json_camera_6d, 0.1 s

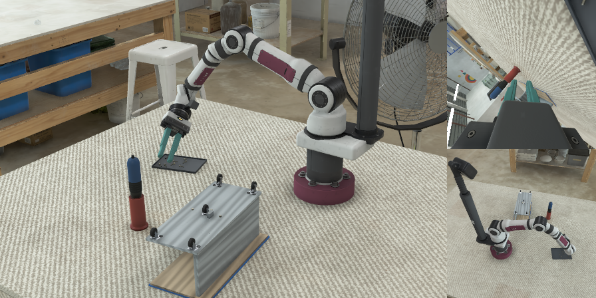R -166 20 1917, -21 79 -57, 83 45 32, 20. Camera 887, -3 -91 -41
{"arm": {"position": [-0.166, 0.020, 1.917], "rotation": [-0.510, 0.411, 0.755, 0.834, 0.450, 0.319], "gripper": 0.020}}

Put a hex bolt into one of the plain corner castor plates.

{"arm": {"position": [-0.169, 0.009, 1.967], "rotation": [-0.270, 0.497, 0.824, 0.897, 0.441, 0.029], "gripper": 0.020}}
